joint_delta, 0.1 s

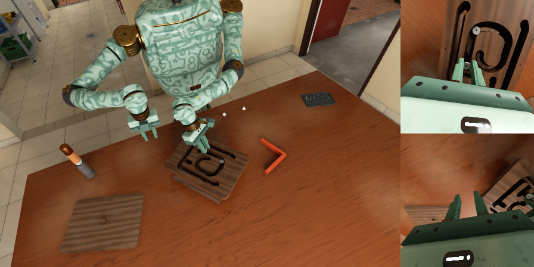R joints 61 62 -56 123 120 -124 103, 402 -290 181, 0 0 -100, 9 100 0, 30. L joints 71 -17 -77 57 80 -122 -33, 509 -97 111, 28 21 -94, 59 -81 -1, 17. Torso joints 316. Base. Camera 1044 -242 840, -64 16 -75, 37 92 -11

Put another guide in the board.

L497501497497492510493496 B500500500
